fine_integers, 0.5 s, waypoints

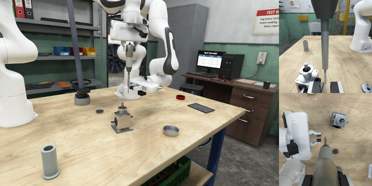R 366 95 368, 0 0 -100, 0 -100 0, 37. L 365 127 171, 0 -100 -6, -100 0 0, 14. Camera 1004 -402 389, -71 64 -28, 66 75 5
36634,9494,36819,-31393,24,27,3719,36463,12684,17143,12521,-12540,11790,1409

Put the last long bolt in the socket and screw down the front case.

43507,4948,36302,-31398,34,23,0,37628,21678,16041,10501,-18804,13641,1409
